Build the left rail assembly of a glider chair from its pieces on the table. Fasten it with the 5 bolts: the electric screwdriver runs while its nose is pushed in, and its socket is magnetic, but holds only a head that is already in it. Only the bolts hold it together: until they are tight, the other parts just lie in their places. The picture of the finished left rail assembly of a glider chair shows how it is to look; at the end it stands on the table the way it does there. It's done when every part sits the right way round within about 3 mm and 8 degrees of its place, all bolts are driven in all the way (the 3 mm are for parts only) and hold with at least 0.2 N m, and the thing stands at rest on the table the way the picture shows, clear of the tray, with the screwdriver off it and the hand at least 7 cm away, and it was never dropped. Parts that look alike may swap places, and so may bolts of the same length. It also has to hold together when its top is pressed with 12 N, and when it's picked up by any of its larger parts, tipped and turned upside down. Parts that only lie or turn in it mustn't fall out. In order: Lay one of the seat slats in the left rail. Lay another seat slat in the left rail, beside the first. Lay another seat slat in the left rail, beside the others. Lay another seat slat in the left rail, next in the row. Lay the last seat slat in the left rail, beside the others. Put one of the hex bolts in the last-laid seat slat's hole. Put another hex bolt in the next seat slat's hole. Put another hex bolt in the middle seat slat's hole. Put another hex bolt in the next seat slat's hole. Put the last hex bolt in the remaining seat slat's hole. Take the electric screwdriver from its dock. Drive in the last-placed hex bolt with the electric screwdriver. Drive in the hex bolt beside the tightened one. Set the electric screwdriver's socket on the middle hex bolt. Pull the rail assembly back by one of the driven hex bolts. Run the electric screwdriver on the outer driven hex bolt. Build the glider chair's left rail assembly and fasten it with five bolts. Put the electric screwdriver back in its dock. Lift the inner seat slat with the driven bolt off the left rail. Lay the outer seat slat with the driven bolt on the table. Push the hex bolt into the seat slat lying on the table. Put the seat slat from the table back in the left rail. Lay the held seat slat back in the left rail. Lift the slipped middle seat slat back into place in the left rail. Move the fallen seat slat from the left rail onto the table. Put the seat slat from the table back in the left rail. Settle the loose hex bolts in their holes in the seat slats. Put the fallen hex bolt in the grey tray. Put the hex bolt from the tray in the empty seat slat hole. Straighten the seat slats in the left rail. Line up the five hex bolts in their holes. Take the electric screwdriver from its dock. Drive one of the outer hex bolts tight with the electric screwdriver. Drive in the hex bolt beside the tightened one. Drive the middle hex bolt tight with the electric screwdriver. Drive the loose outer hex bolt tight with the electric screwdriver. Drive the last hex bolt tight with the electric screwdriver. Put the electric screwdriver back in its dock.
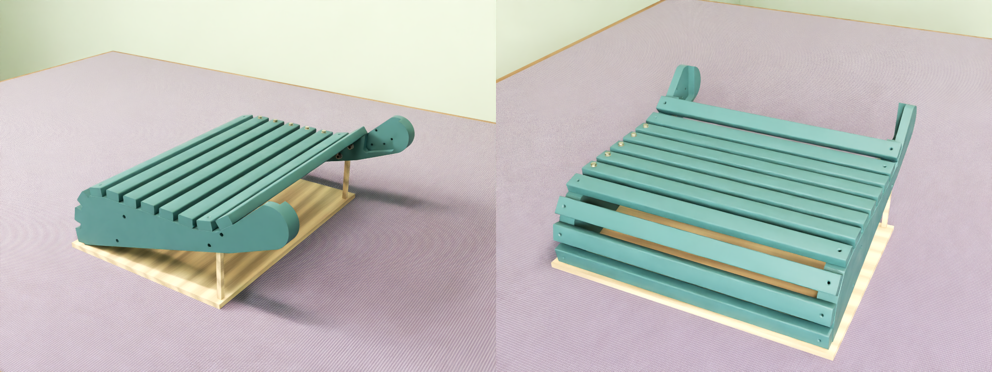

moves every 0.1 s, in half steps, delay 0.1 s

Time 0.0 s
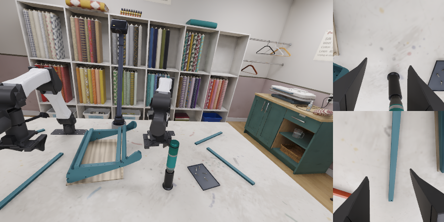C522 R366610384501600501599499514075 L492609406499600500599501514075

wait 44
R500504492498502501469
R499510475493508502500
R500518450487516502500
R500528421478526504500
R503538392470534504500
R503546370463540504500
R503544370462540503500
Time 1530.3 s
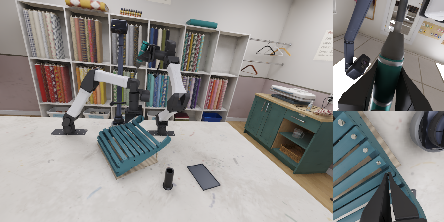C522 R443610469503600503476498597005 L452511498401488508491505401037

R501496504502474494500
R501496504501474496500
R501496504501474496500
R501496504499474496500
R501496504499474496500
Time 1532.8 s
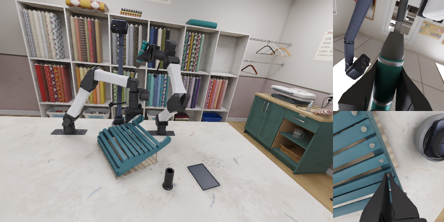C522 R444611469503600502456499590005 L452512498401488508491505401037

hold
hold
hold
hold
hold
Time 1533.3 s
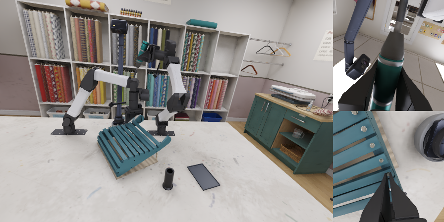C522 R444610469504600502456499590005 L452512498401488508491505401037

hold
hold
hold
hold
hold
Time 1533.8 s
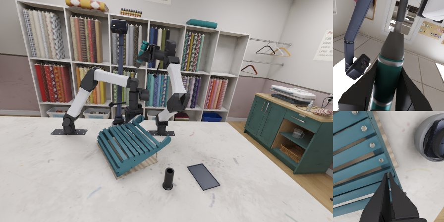C522 R444611469504600502456500590005 L452512498401488508491505401037

hold
hold
hold
hold
hold
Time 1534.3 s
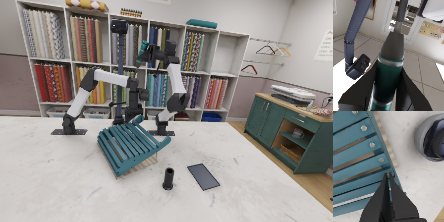C522 R444610469504600502456500590005 L452512498401488508491505401037

hold
hold
hold
R497494503
hold
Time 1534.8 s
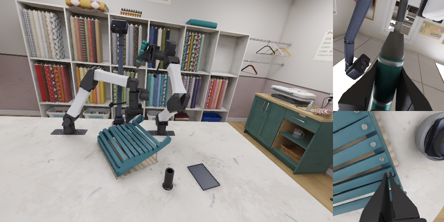C522 R444610469505600502456500590005 L452512498401488508491505400037

hold
hold
hold
hold
hold
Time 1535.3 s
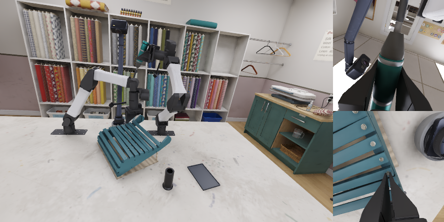C522 R444610470505600503456500590005 L452512498401488508491505400037

hold
hold
hold
hold
hold
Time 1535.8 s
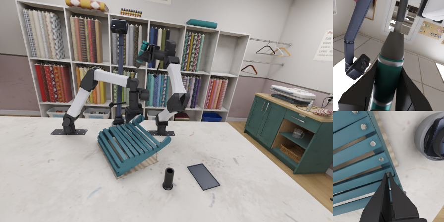C522 R444610470505600503456500590005 L452512498401488508491505400037

hold
hold
hold
hold
hold
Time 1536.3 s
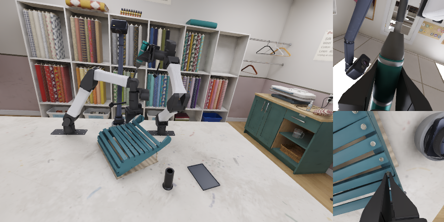C522 R444610470505600503456500590005 L452512498401488508491505400037

hold
hold
hold
hold
hold
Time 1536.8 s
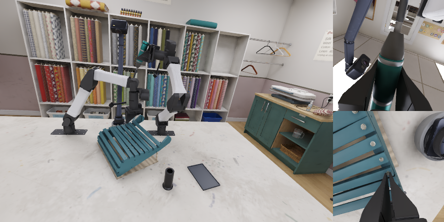C522 R444610470505600503456500590005 L452512498401488508491505400037

hold
hold
hold
hold
hold
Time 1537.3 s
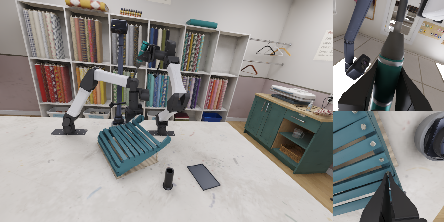C522 R444610470505600503456500590005 L452512498401488508491505400037

hold
hold
hold
hold
hold
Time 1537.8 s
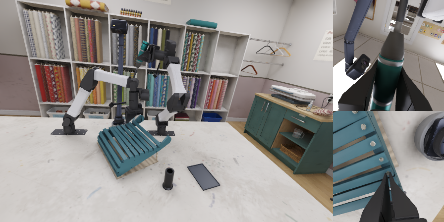C522 R444610470505600503456500590005 L452512498401488508491505400037

hold
hold
hold
hold
hold
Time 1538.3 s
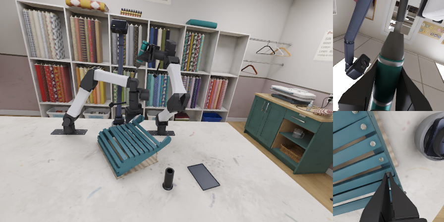C522 R444610470505600503456500590005 L452512498401488508491505400037

hold
hold
hold
hold
hold
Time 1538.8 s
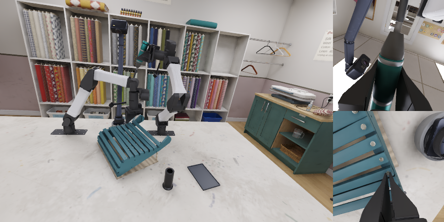C522 R444610470505600503456500590005 L452512498401488508491505400037

hold
hold
hold
hold
hold
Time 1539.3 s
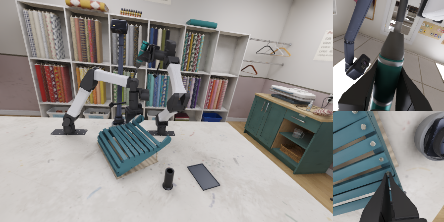C522 R444610470505600503456500590005 L452512498401488508491505400037

hold
hold
hold
hold
hold
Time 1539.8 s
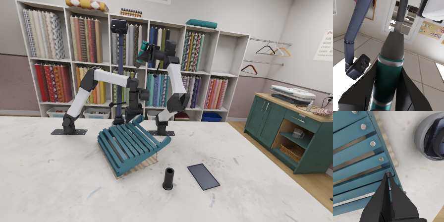C522 R444610470505600503456500590005 L452512498401488508491505400037

hold
hold
hold
hold
hold
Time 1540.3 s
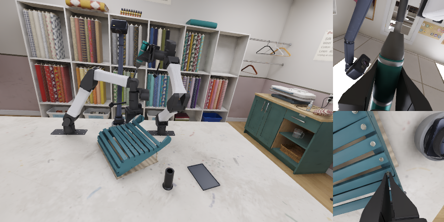C522 R444610470505600502456500590005 L452512498401488508491505400037

hold
hold
hold
hold
hold
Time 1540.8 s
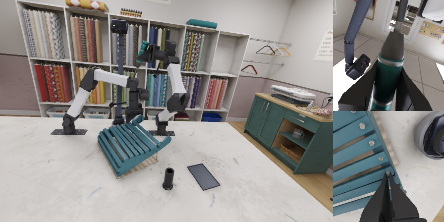C522 R444610470505600503457500590005 L452512498401488508491505400037

hold
hold
hold
hold
hold
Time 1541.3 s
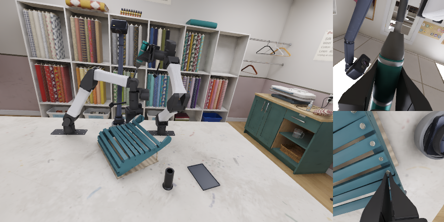C522 R444610470505600503457500590004 L452512498401488508491505400037

hold
hold
hold
hold
hold
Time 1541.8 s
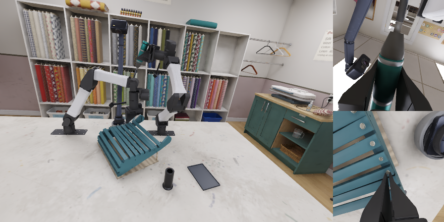C522 R444610470505600503457500590004 L452512498401488508491505400037

hold
hold
hold
hold
hold
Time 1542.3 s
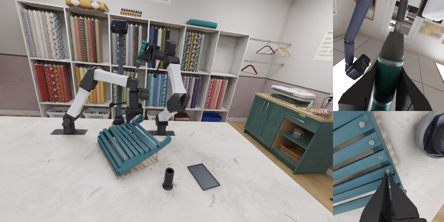C522 R445610470506600503457500590005 L452512498401488508491505400037

hold
hold
hold
hold
hold
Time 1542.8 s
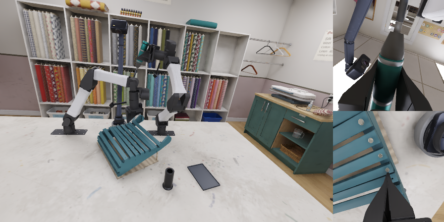C522 R445610470507600503456500590000 L452512498401488508491505400037

hold
hold
hold
hold
hold
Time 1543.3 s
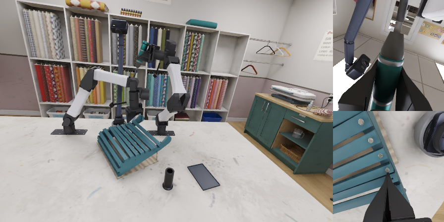C522 R445610470507600503456500590000 L452512498401488508491505400037

R482496499500484506500
R500500500500500500500 L500500500500500500500
hold
hold
hold
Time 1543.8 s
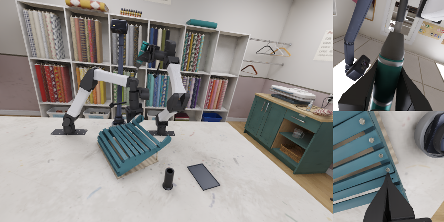C522 R445610470507600504455500589000 L452512498401489508491503400037

hold
hold
hold
hold
hold
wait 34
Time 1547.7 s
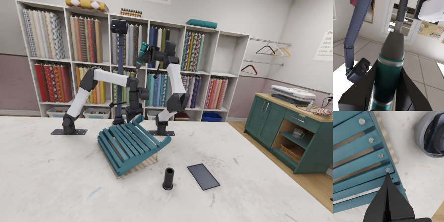C522 R446610470507600504456500590000 L452514497401490508492500400037

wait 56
R498498499
R499490496499502502500
R500482492497502503500
R501478490
hold
hold
hold
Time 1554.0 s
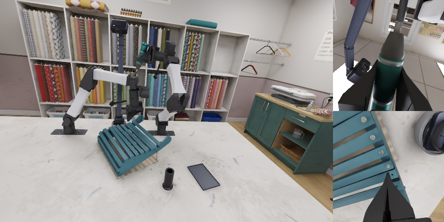C522 R446607470509600504456501590000 L452514497401491508492500400037

hold
R498506493
hold
hold
hold
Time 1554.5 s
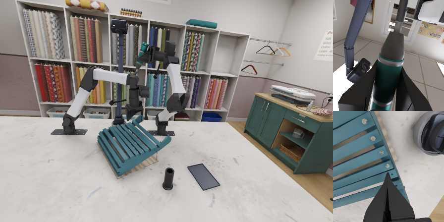C522 R445607470507600503456500590000 L452514497401491508492500400037

hold
hold
hold
hold
hold
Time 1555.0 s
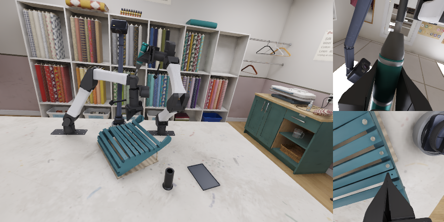C522 R445607470507600503456500590000 L452514497401491508492500400037

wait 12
R507496492504500499500
R512488489514498496500
R523486480524494490500
R534484470536490485500
R549486462544486478500
